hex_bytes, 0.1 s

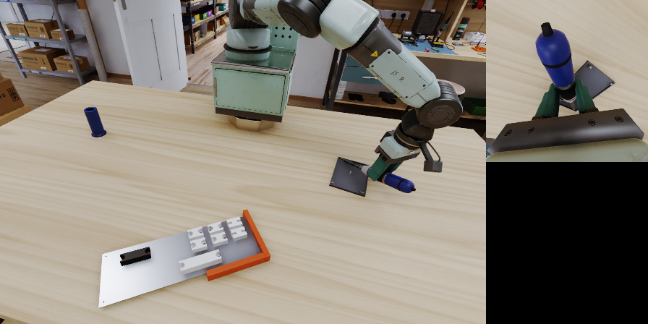R 381 432 525, -8 98 20, -93 -1 -37, 32. Camera 1247, 2 61 79, 100 -3 0

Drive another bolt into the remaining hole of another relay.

7EE7F28097FE8007E3FEE
